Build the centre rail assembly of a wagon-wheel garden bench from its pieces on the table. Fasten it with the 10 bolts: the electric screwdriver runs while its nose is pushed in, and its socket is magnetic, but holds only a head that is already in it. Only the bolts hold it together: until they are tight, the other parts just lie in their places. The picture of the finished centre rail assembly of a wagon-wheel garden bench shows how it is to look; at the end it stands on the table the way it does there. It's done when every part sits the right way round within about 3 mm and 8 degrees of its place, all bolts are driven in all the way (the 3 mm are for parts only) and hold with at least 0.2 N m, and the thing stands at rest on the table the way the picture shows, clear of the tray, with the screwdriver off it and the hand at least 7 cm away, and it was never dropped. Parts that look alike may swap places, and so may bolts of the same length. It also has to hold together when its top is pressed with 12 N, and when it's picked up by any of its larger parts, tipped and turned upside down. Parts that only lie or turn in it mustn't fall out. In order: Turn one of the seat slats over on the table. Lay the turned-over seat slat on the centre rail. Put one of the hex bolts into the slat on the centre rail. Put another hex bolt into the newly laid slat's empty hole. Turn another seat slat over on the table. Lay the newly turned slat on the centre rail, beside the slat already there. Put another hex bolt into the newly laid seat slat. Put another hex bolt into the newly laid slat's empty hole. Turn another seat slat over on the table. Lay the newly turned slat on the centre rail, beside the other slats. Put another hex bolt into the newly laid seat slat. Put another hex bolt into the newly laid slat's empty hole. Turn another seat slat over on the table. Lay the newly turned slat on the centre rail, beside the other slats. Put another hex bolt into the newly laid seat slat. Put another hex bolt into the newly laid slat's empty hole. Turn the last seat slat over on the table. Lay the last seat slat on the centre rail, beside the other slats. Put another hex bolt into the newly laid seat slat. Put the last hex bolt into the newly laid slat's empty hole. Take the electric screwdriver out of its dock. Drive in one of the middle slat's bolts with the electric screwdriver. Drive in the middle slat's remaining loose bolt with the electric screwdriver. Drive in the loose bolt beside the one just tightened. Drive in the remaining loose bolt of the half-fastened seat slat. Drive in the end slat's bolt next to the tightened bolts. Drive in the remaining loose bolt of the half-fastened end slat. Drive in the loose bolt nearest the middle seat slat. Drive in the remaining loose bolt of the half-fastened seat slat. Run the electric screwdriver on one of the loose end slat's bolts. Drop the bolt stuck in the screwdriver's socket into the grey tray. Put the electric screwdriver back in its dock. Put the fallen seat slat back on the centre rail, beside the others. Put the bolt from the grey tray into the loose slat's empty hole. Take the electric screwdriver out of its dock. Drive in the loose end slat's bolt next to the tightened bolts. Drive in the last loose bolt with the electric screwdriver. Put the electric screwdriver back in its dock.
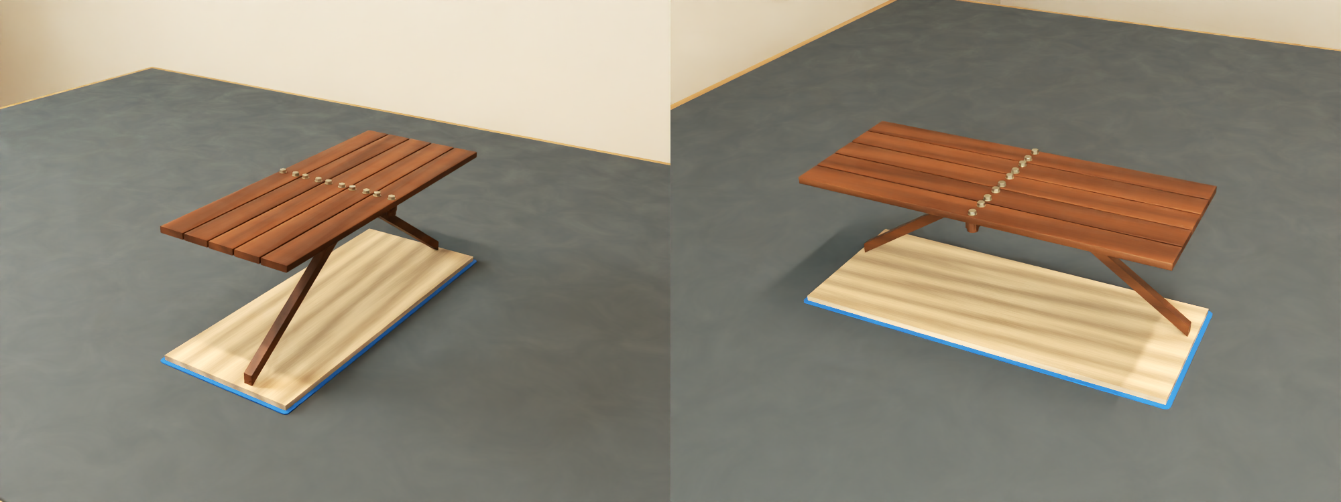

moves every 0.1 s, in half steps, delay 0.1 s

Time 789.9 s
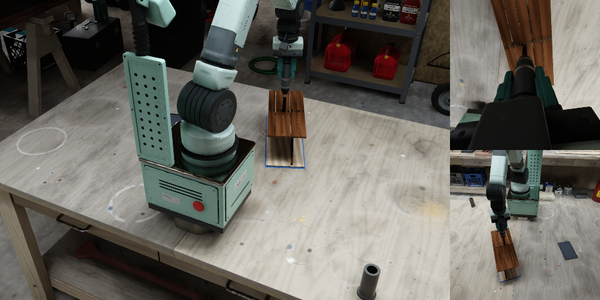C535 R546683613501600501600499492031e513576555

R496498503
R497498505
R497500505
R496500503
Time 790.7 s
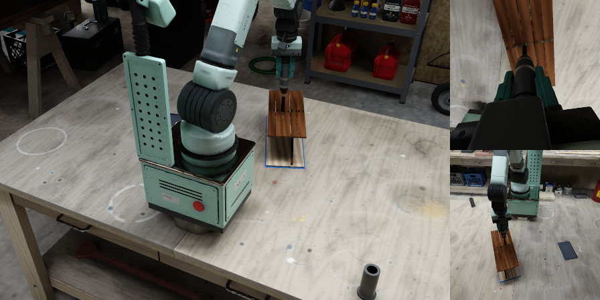C535 R545683614501600501600499492031e513577556

hold
R500498500
R502494498
R502490498
R502486498
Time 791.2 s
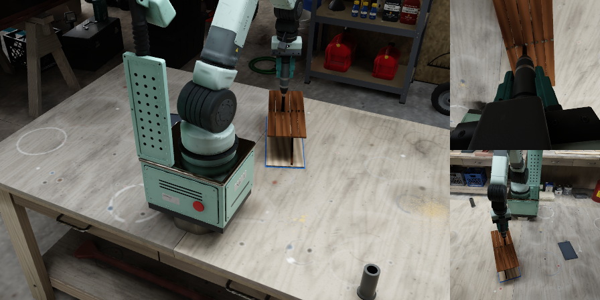C535 R546683614501600501600499493031e513576556

hold
R500494500
hold
hold
hold
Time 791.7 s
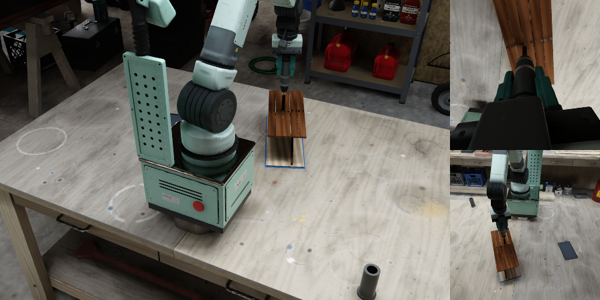C535 R546682614501600501600499492031e513576555

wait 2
R501498504
R502496508
R501496516
R500496522498500502500
R500496522
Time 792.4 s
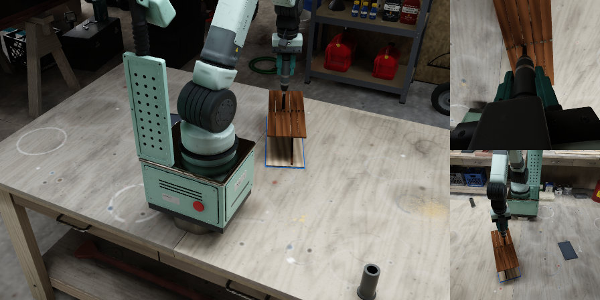C535 R546681616501600501600499492031e513576556

R501496516
R500496508500498500500
hold
hold
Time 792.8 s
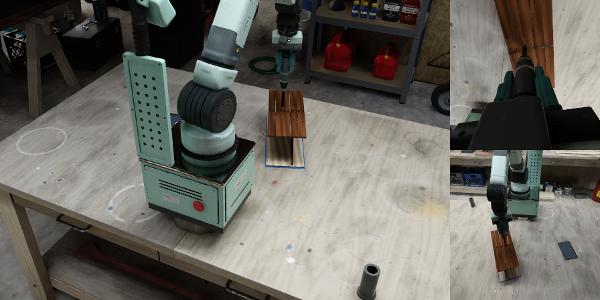C535 R546681619500600500600500493031e514578558

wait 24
R499500496
R496500491
R494500489502502500500
R494500489
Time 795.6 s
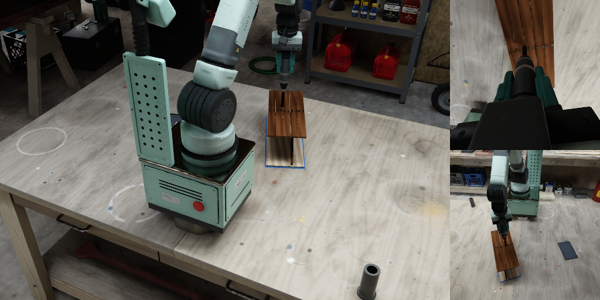C535 R546681618500600500600500493031e514578558

R496502489
R496504491
R497504495
hold
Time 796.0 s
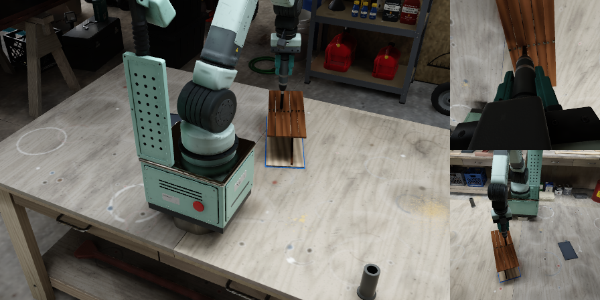C535 R544682616500600501600500492031e513577556

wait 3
R500500500
hold
R500500502
R500500502
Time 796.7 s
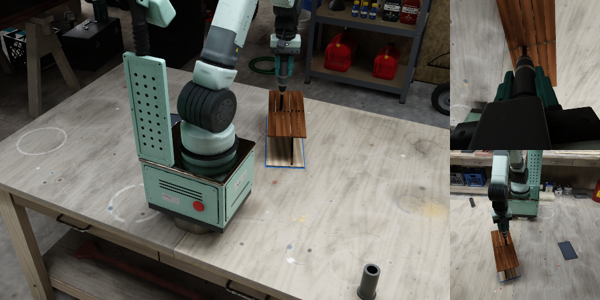C535 R544682616500600501600500492031e513577556

hold
R500500500
R500500500
R500502500
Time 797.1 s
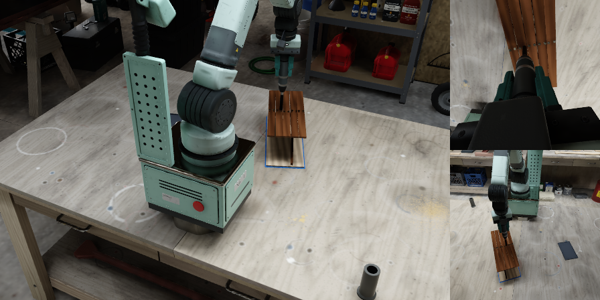C535 R544683616500600501600500492031e513577557

hold
R500498500
hold
hold
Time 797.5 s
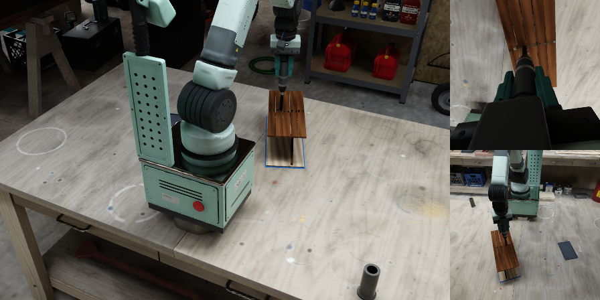C535 R544683616501600501600500492031e513577557

hold
hold
hold
hold
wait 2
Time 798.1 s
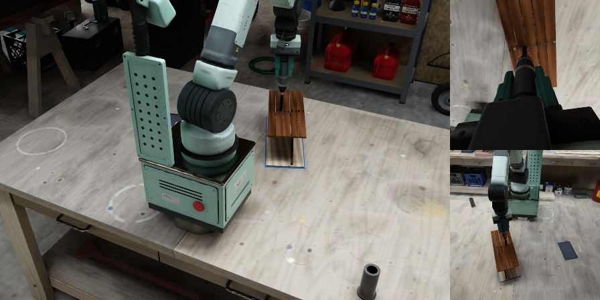C535 R544683616500600501600500492031e513577557

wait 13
R502496500
R502490500
R503486505
R507488513
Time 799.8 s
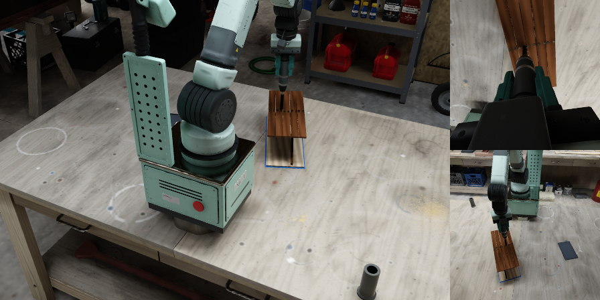C535 R545682616500600501600500492031e513577556

R507492515498498500500
R505496515
R502498512
hold
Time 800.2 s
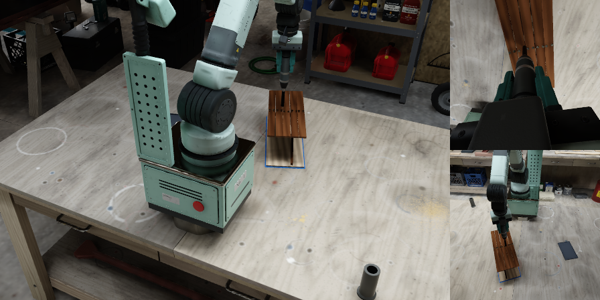C535 R546681619500600500600500493031e514578558

hold
hold
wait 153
R499500496
R498500490
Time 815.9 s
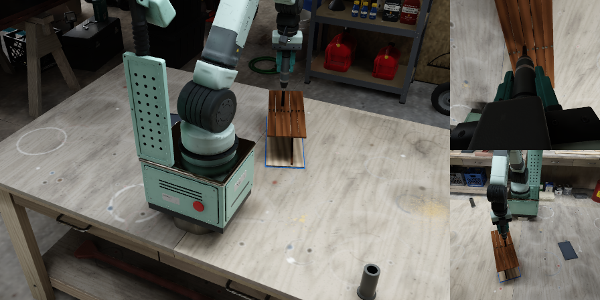C535 R546681620500600500600500493031e514578558

R498500488502502502500
R498500488
R498502488
R496504491
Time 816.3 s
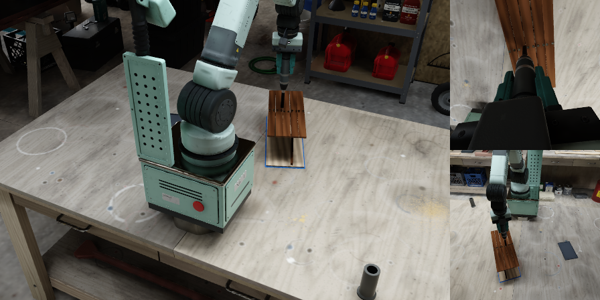C535 R546681617500600501600500492031e514577557

R497504495
hold
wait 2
R500498498
hold
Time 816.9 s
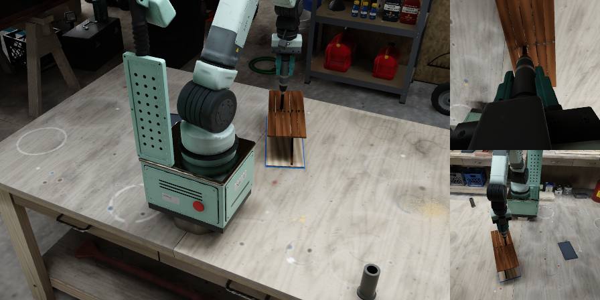C535 R545682616500600501600500492031e514577556

R500500498
R500502500
R500502500
R500502500
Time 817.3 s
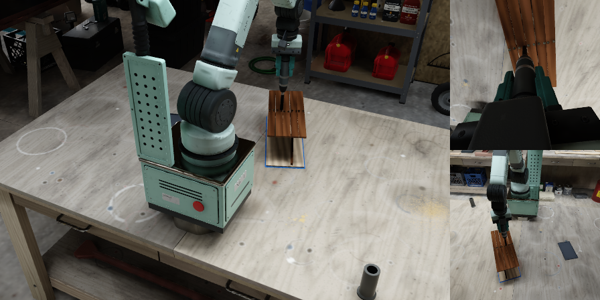C535 R545683616500600501600500492031e514577556

hold
hold
R500498500
hold
